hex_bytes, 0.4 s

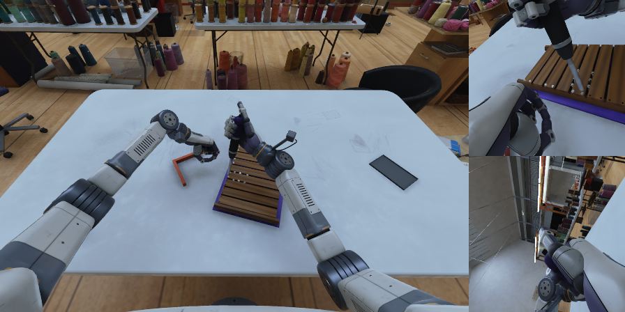R -38 386 466, -88 -46 -8, -12 5 99, 0, tips 67 96 78, 21 37 77, 5 36 75, -11 34 72, -29 45 71. L -95 593 478, 17 94 -31, -87 0 -48, 0, tips 18 -41 106, 20 -52 107, 7 -45 62, -10 -43 56, -22 -42 51. Base. Head 0 49. Camera 648, 0 76 65, 100 0 0

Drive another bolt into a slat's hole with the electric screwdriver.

7D86D88758E166161FFFF800800800800800800800800800800800800800800800800800800800800800FFF800800800800800800800800800800800800800800800800800800800800
